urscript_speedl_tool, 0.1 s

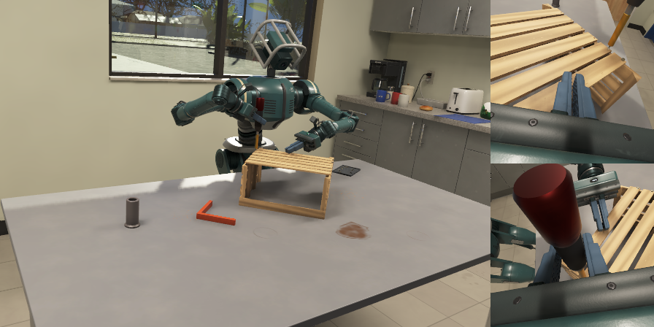R 86 312 1705, 75 48 45, 51 0 -86, 29. L 212 420 1703, -80 37 -48, -51 1 86, 4. Base. Camera 589, 2 28 96, 100 -8 0

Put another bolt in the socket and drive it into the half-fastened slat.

speedl(in_tool([-0.007, 0.008, -0.008, 0.00, 0.00, 0.00]), a=5) # right
rq_move(255) # right
speedl(in_tool([0.000, 0.000, 0.000, 0.00, 0.00, 0.00]), a=5) # left
rq_move(238) # left
set_base([0.000, 0.000, 0.00])
